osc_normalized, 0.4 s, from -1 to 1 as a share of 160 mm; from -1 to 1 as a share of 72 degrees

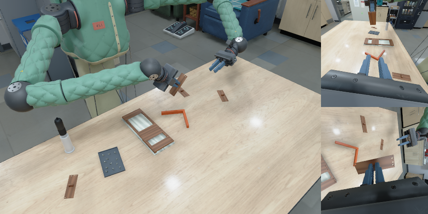R 719 41 1030, -5 72 -70, 3 70 72, 7. L 702 322 987, 0 -93 -38, -98 7 -17, 24. Base. Camera 1422 -591 1693, -61 46 -65, 62 78 -2

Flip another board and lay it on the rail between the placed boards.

[0.094, -0.427, -0.458, -0.280, 0.029, 0.009, 0.99, 0.023, 0.269, -0.373, 0.348, -0.089, -0.062, 0.57, 0.000, 0.000, 0.000]
